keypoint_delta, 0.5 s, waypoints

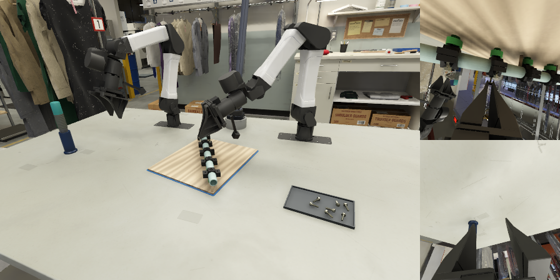R -383 255 858, -26 91 -32, 77 0 -63, 61. L -42 308 732, -86 42 -29, 32 -1 -95, 8. Camera 381, -2 41 91, 100 4 0

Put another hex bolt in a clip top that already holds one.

R500500500 L500503503496500508501500493
